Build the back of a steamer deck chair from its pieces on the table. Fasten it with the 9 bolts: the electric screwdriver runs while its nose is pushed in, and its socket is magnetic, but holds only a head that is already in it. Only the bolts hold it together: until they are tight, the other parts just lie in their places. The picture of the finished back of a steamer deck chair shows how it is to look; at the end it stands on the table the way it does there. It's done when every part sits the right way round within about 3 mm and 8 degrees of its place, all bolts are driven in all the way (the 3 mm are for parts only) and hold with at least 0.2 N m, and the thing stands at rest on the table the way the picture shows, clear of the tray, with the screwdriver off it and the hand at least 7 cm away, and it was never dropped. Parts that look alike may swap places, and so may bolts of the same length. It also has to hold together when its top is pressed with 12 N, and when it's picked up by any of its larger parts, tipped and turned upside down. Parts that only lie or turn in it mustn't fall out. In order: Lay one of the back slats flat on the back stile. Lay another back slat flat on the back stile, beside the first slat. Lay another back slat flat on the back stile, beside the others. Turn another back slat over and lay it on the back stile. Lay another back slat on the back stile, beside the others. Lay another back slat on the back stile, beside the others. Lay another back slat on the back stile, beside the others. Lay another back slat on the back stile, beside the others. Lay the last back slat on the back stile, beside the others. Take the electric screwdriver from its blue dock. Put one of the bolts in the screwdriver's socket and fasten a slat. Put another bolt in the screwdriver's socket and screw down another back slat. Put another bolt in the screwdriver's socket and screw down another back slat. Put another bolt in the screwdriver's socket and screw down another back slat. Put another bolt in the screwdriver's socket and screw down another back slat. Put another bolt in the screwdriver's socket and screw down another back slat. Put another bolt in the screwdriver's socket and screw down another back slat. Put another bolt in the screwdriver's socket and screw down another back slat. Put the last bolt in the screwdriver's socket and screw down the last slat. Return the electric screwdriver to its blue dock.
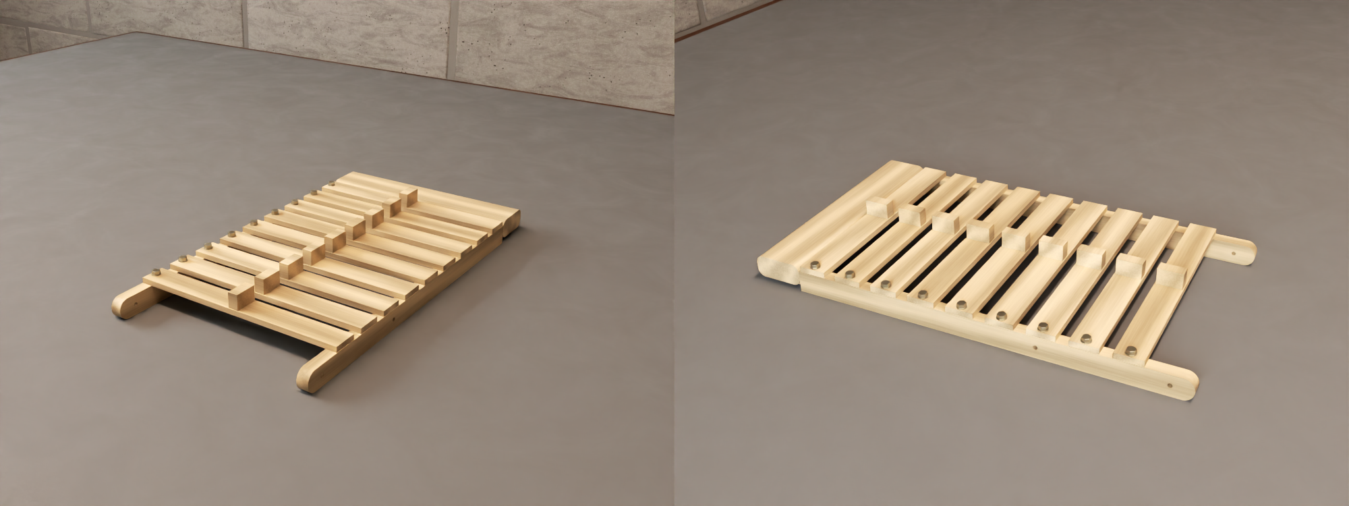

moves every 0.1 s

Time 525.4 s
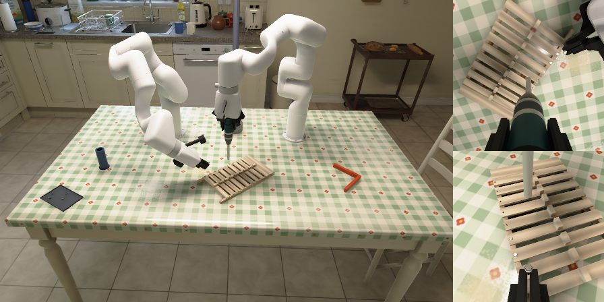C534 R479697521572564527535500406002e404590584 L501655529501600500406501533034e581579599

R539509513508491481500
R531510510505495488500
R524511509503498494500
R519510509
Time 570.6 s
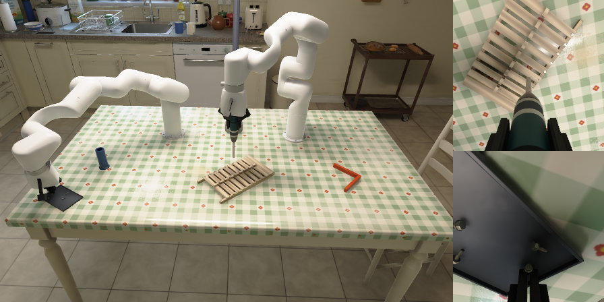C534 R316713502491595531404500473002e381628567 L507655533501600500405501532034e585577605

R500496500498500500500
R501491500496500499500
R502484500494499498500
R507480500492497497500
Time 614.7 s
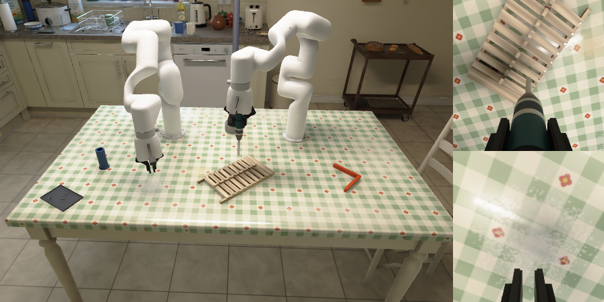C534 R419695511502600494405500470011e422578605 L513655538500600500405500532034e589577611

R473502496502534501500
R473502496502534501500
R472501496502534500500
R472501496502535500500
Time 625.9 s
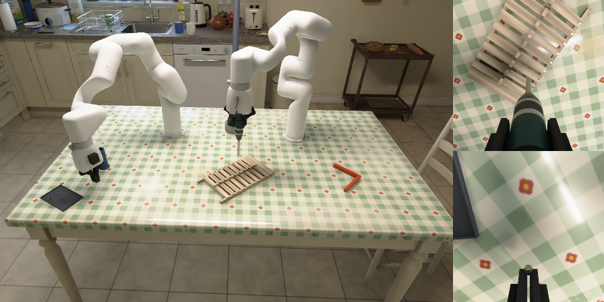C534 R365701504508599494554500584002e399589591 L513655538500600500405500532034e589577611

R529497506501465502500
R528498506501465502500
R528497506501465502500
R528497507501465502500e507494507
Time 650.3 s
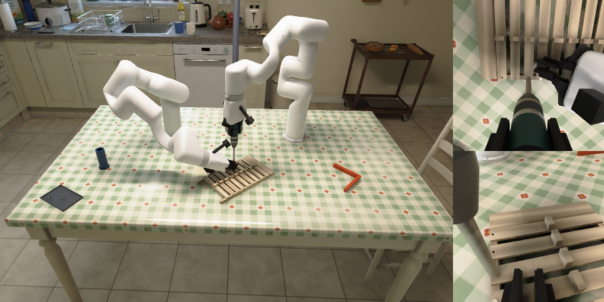C534 R507708535578550537543500410011e391617565 L508671545501600500423501437034e587577609

L500502500
L500502500
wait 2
L501502501
hold
L502501502
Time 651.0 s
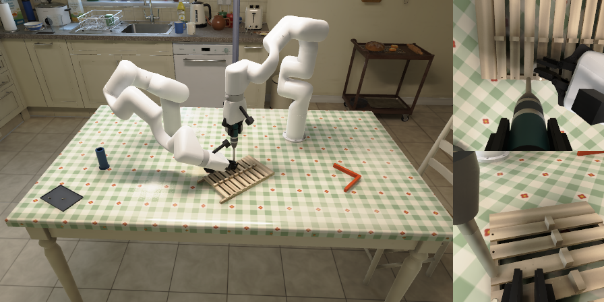C534 R507708535578550537543500410011e391617565 L508671545501600500423501437034e587577610

L502501502
hold
L501500501
hold
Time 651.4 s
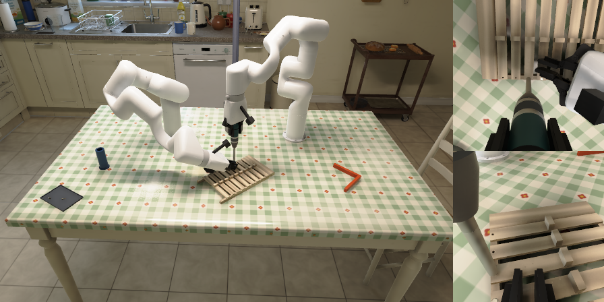C534 R507708535578550537543500410011e391617565 L509671546501600500423500437034e587577610

L500501500
L499501499
L499501499
L499501499
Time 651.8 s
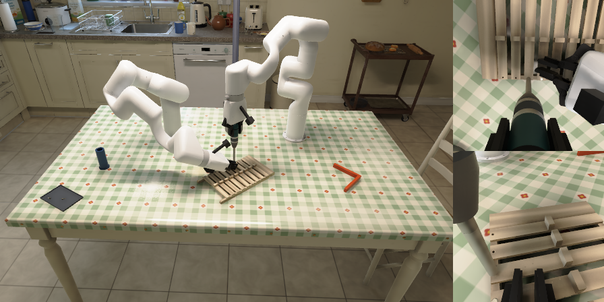C534 R507708535578550537543500410011e391617565 L508671546501600500423501437034e587577610

hold
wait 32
L500501500
L500502500
L500503500
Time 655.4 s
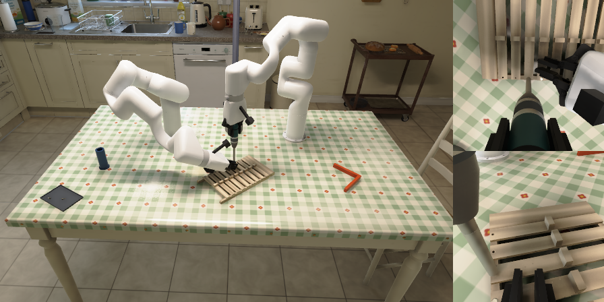C534 R507708535578550537543500410011e391617565 L508671546502600500423501437034e587577609

hold
L500503500
hold
L500503500
L500503500
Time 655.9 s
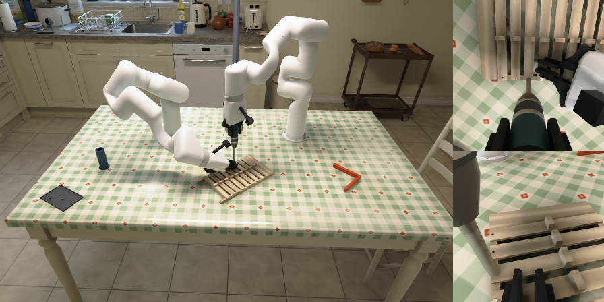C534 R507708535578550537543500410011e391617565 L508671546502600500423501437034e587577609

L500504500
hold
hold
hold
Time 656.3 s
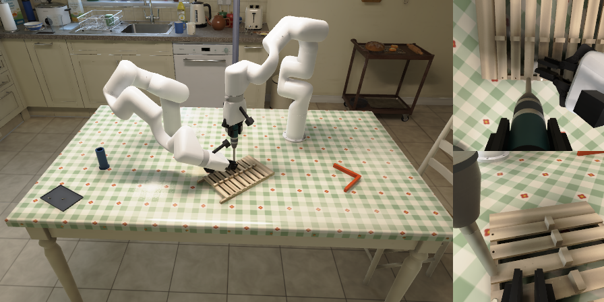C534 R507708535578550537543500410011e391617565 L508671546502600500423502437034e586577609

hold
hold
hold
L500504500
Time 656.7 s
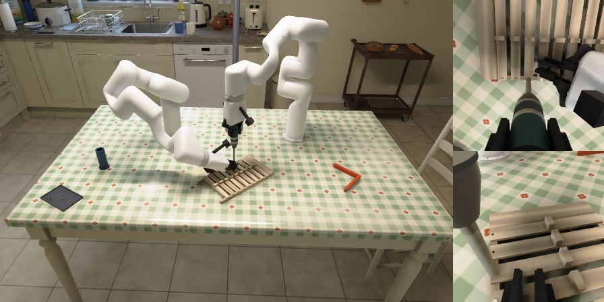C534 R507708535578550537543500410011e391617565 L508671546502600500423502437034e586577609

hold
hold
hold
hold
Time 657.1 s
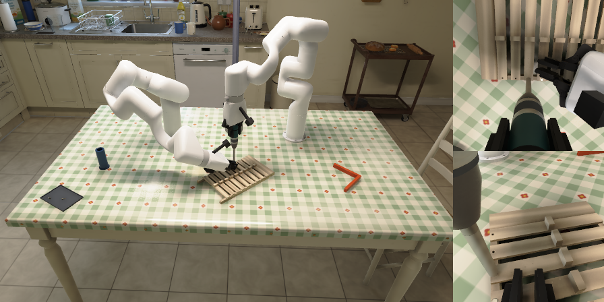C534 R507708535578550537543500410011e391617565 L508672546502600500423502437034e586577609

hold
hold
hold
hold
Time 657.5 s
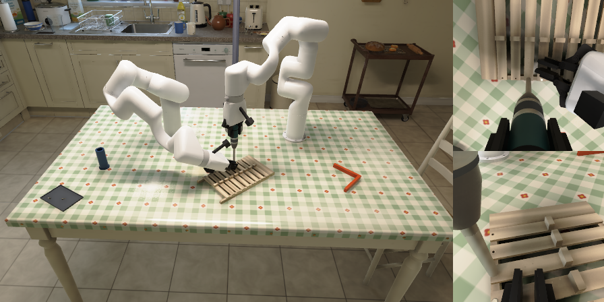C534 R507708535578550537543500410011e391617565 L508672546502600500423502437034e586577609

L500504500
hold
hold
hold
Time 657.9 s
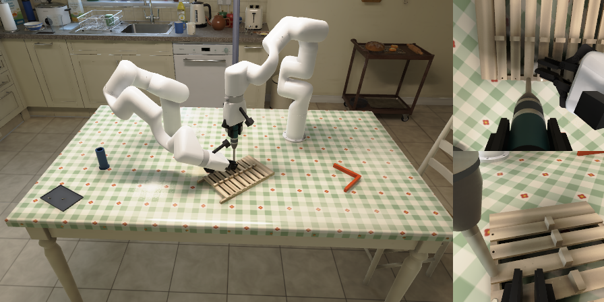C534 R507708535578550537543500410011e391617565 L508672546502600501423502437034e586577609

hold
hold
hold
hold
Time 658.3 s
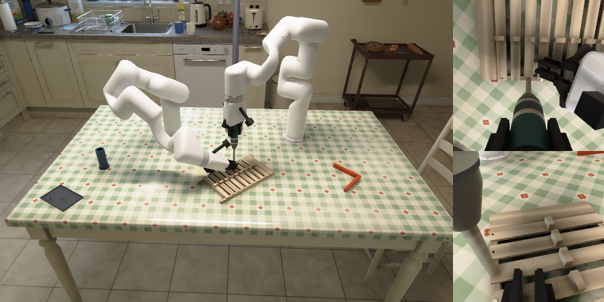C534 R507708535578550537543500410011e391617565 L508672546502600500423502437034e586577609

hold
L500504500
hold
L500503500
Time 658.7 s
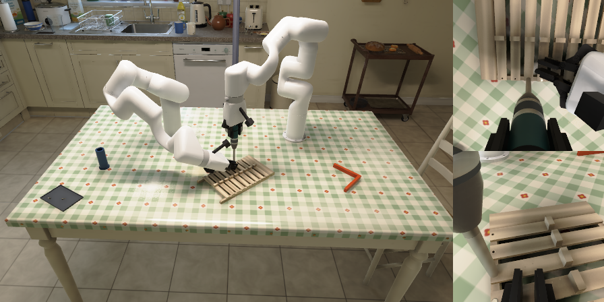C534 R507708535578550537543500410011e391617565 L508672546502600501423502437034e586577609

hold
hold
hold
L500503500
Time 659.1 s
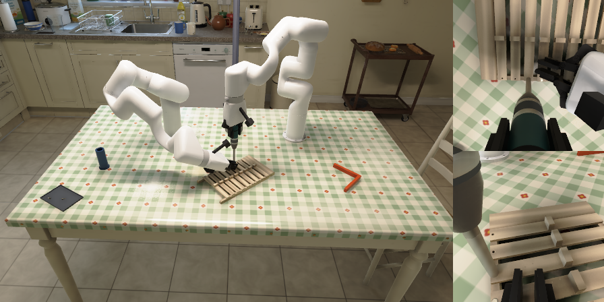C534 R507708535578550537543500410011e391617565 L508672546502600501423502437034e586577609

hold
hold
hold
L500503500
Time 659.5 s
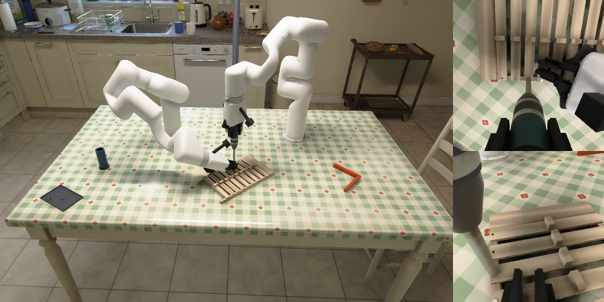C534 R507708535578550537543500410011e391617565 L508672546502600501423502436034e586577609

hold
hold
L500499500
L500495500
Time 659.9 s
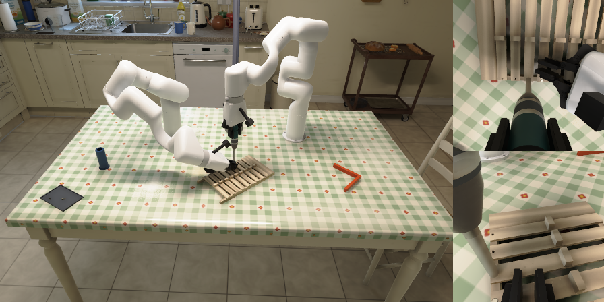C534 R507708535578550537543500410011e391617565 L508672546502600501423502437034e586577609

L500493500
L500491500
L499490500
L499491499
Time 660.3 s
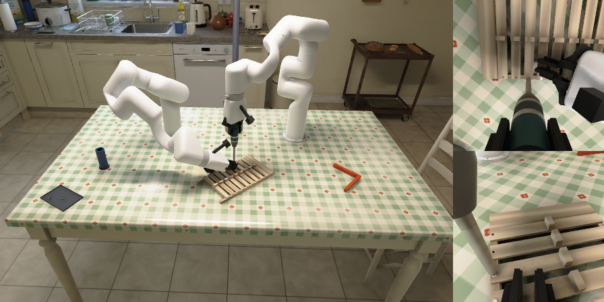C534 R507708535578550537543500410011e391617565 L508670546501600500423501437034e587577610

L500490499
L500487499
R499499500 L500487500
R499495500 L500488500
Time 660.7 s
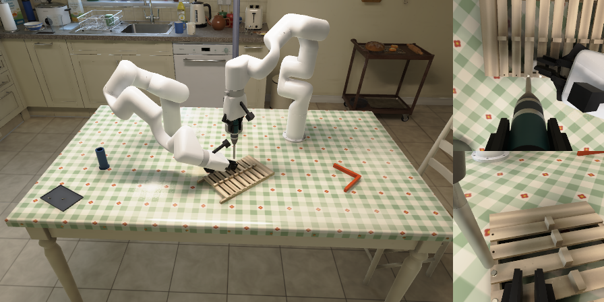C534 R507708535578550537543500409011e391617565 L508665546501600500423501437034e588577611

R498489499 L499491500
R498486499 L500494500
R497491499
hold
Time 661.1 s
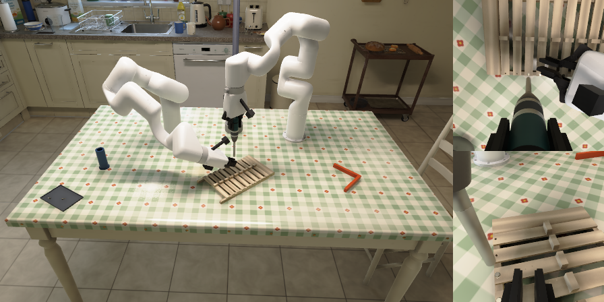C534 R506704535578551536542500409011e391614567 L508663546501600500423501437034e588577612

R500499500
hold
Re489513499
hold
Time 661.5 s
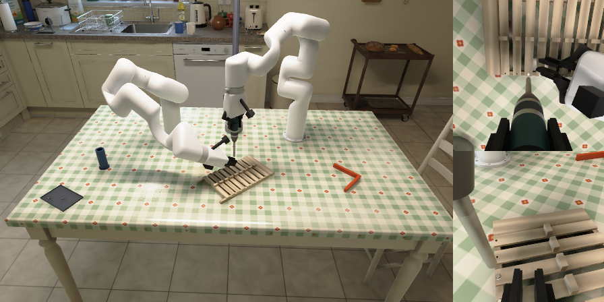C534 R506704535578551537542500409011e389616567 L508663546501600500423501437034e588577612

hold
hold
hold
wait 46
R497498498 L500498500
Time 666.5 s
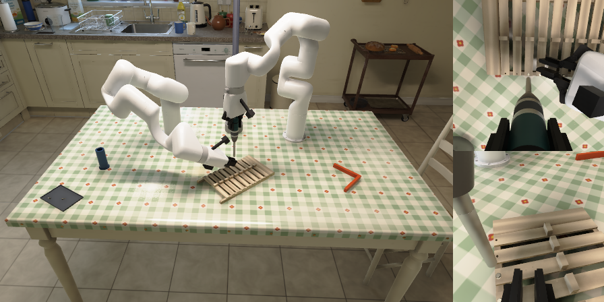C534 R506703535578551537542500409011e388617567 L508663546501600500423501437034e588577612

R492495496 L499495500
R483490491499501501500 L499491500
R474486489498502504500 L500487500
R463485483496505511500 L501485500
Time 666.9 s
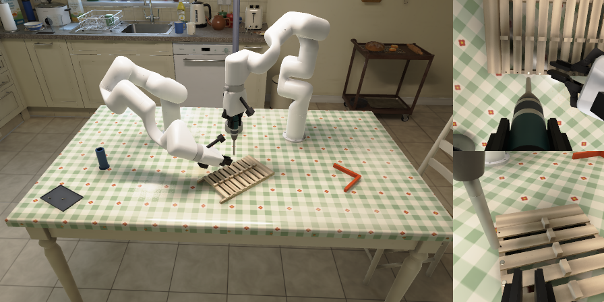C534 R499700532577553534541499409011e386613572 L508660546501600500423501437034e588577612

R458487481494508517500 L500483500
R454490480492511522500 L500482500500501500500
R452493482491513526500 L500482499500502500500
R452493481492514528500 L503485498500507500500
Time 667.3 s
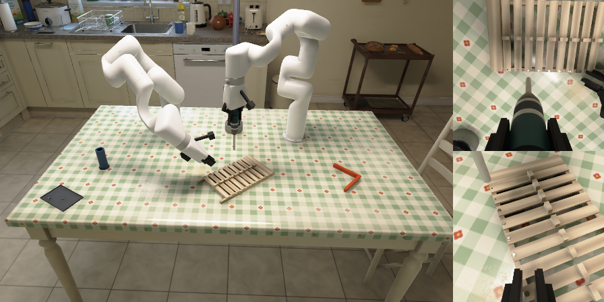C534 R480695524561577516526500403011e393593589 L508653546501600500422501438034e589577613

R451494480494514529500 L505489498500514500500
R449494480496514528500e560470532 L507492497500522500500
R448495483497515526500 L509496497500529500500
R447496485499519522500 L511498496500534500500
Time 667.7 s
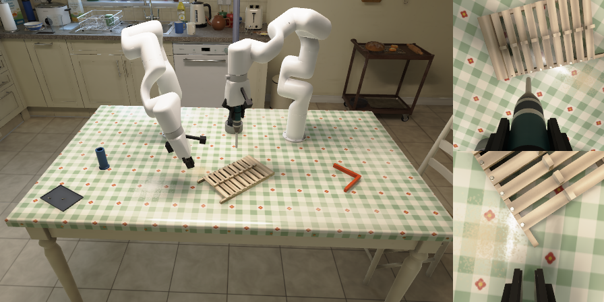C534 R458693516527596501504500400011e417579603 L511650544501600500407501464034e591577615

R448499489501524516500 L511500496500534500500
R448501489501528511500 L511501496501534500500
R449504492501530508500 L511501496500532500500
R448505493502532505500 L509505497500526500500
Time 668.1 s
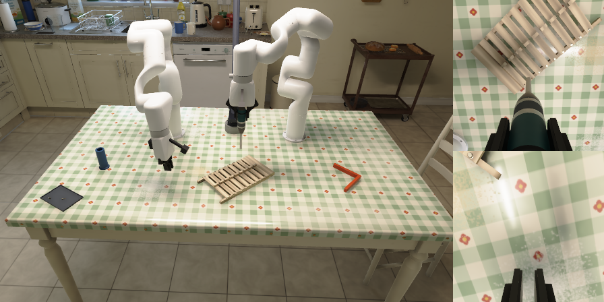C534 R435693513509600497465500406011e423578605 L516650542501600500401501514034e593577616

R450505493502532504500 L506510499500518500500
R448504492502533504500 L504511499500511500500
R450504491503533503500 L502509499
R451504491503533503500 L500504499
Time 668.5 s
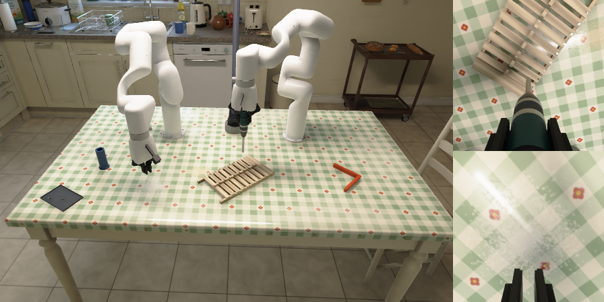C534 R414695510503600498425500434011e415580602 L518655542501600499405501532034e593577616

R450504491504533503500 L500502500501500500500
R450503489504533502500
R450504488504533502500 L500499500500500500500
R452505487504533501500
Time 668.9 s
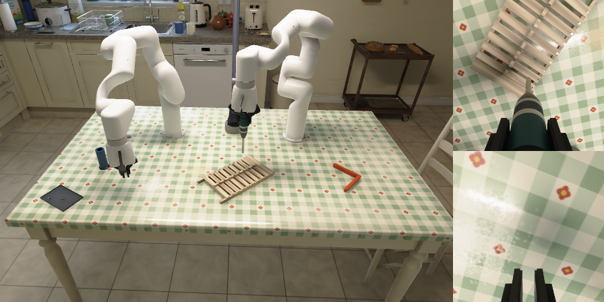C534 R392697506500600503403501477011e405584596 L518655542500600500405500532034e593577616

R451504485504533501500e474518482
R450504486504533501500
R450504486504533500500
R449505488504533499500
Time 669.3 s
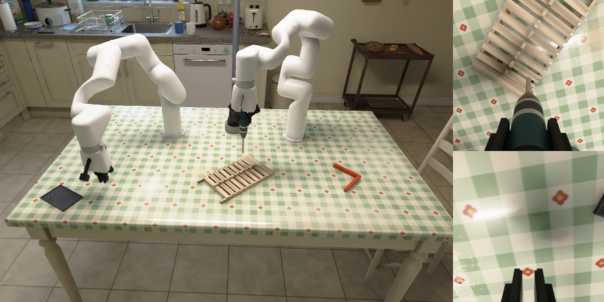C534 R371699500503600509404500527011e394593588 L518655542501600500405501532034e593577616

R449505489504532499504
R451504487503532498500
R449503487503533498500
R452505489504531497497
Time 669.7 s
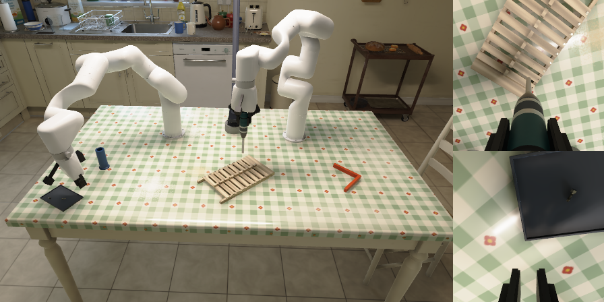C534 R348700496511599511428500569015e386605580 L518655542501600500405501532034e593577616

R461508489504526495500
R470512490504519494500
R478516494505512493500
R489514495504506493500
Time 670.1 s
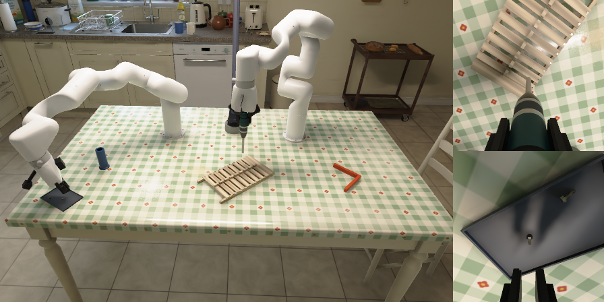C534 R335705492523596513451500587013e379624571 L518655542501600500405501532034e593577616

R495512499503502495500
R498505498501500497500
R500502499501500499500
hold
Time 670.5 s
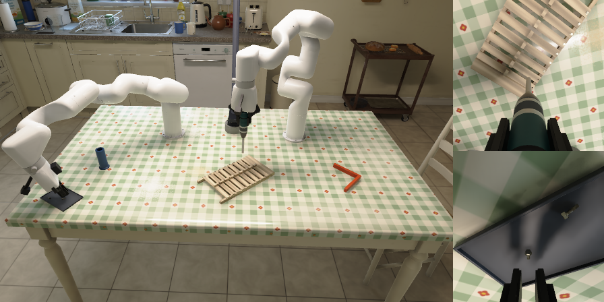C534 R334709492529595515453500588013e378635567 L518655542501600500405501532034e593577616

hold
hold
hold
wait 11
R501501500500500500497
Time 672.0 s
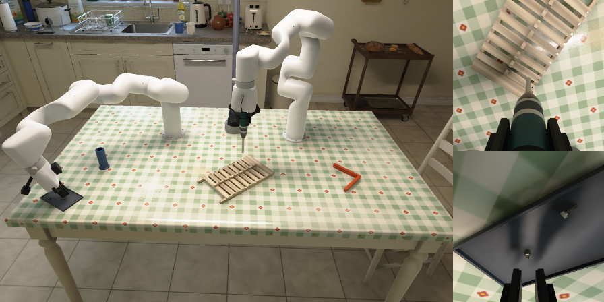C534 R334708492528595515453500588013e378635567 L518655542501600500405501532034e593577616

R501503499
R500505499
R500506500
R500506500
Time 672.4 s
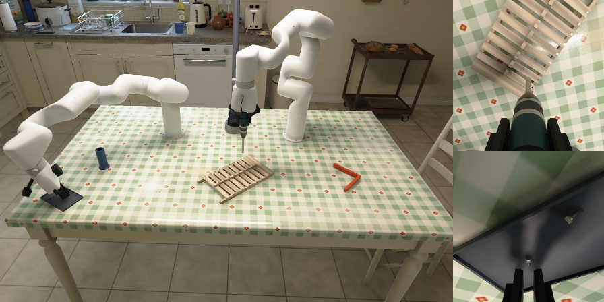C534 R334711492528595515453500588009e378636566 L518655542501600500405501532034e593577616

R500505500
R500505500
R500504500
hold
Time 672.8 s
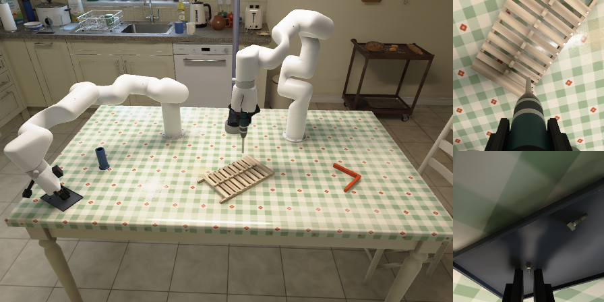C534 R334712492528595515453500588009e378636566 L518655542501600500405501532034e593577616

R500502500
hold
R500502500
R500501500
R500502500
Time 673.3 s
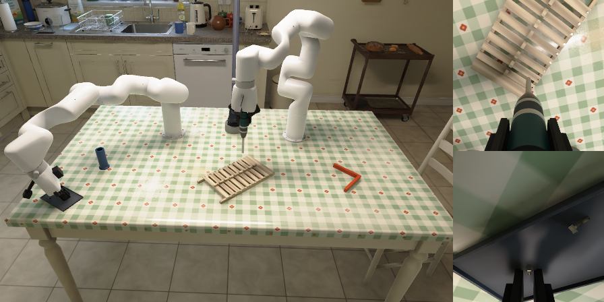C534 R334713492528595515453500588009e378636566 L518655542501600500405501532034e593577616

hold
R500500500
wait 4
R500500500500500500491
hold
hold
hold
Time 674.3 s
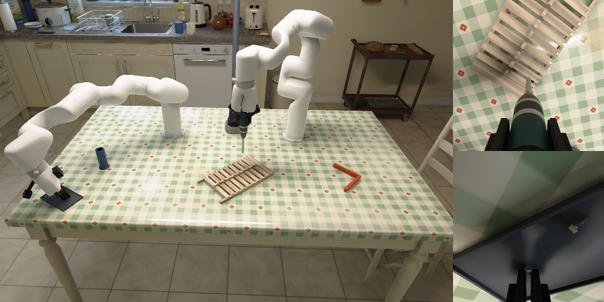C534 R334713492528595515453500588003e378637566 L518655542501600500405501532034e593577616

hold
hold
hold
hold
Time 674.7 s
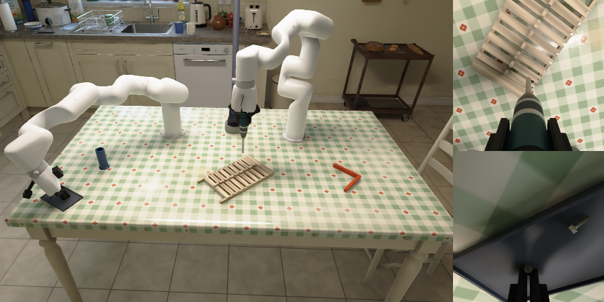C534 R334713492528595515453500588002e378637566 L518655542501600500405501532034e593577616

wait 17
R500499500
R500495500499500502500
R500489500498500504500
R501480500496498506500
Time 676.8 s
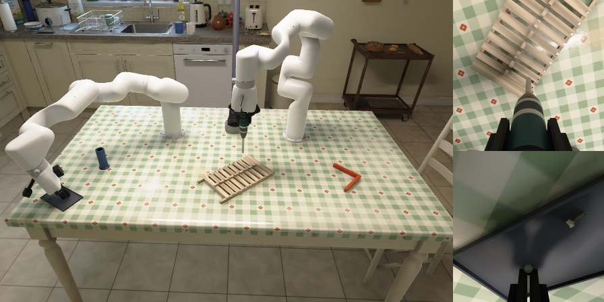C534 R334711492526596514453499588002e378631568 L518655542501600500405501532034e593577616

R507475502495495507500
R515470504495491507500
R524469506496486506500
R532470509497480504500
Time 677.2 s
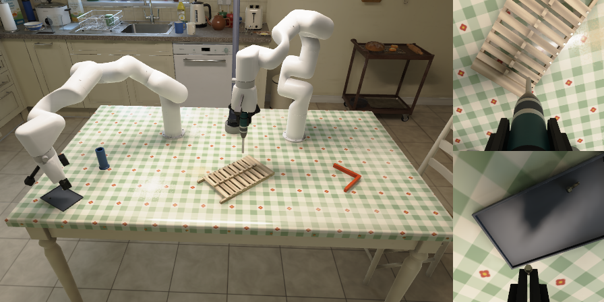C534 R340699493515598510442500581002e384611576 L518655542501600500405501532034e593577616

R535471511498477502500
R537472512498476502500
R540475512498475502500
R543480511498473501500
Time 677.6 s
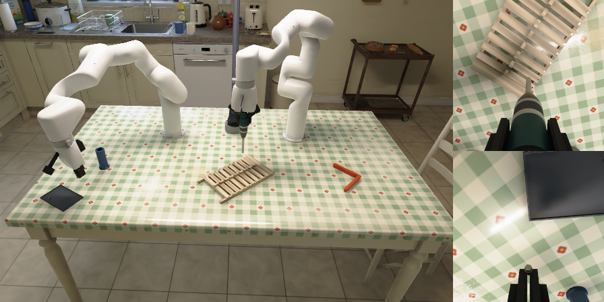C534 R356687497507599510417500556002e393595585 L518655542501600500405501532034e593577616

R543486512498472501500
R546491512497471501500e522478523
R547492511496471501500
R547495514497470500500
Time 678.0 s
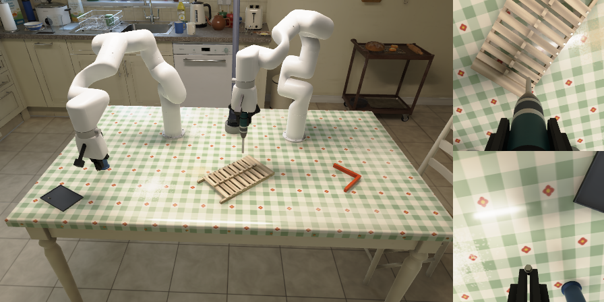C534 R375682502501600508401499516002e404586594 L518655542501600500405501532034e593577616

R548495513496469499500
R546495513496470499500
R546495513496470499500
R547495512497470498500
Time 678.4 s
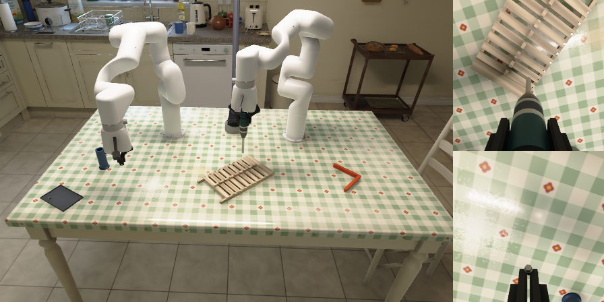C534 R396680507499600502404500471002e418579603 L518655542501600500405501532034e593577616

R547494511497470498500
R549494510497470498500
R551494508497469497500
R548496507498470497500
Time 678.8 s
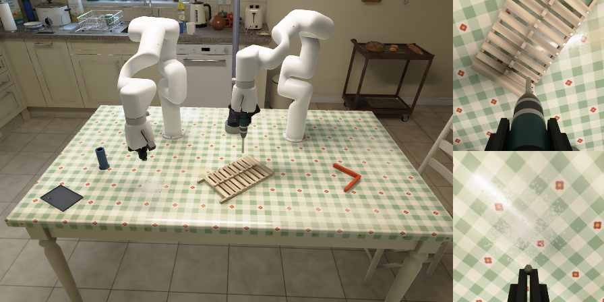C534 R417678511502600497427500432002e431577610 L518655542501600500405501532034e593577616

R548497507498470496500
R551496507498469496500
R550496508498470496500
R550496508499471496500
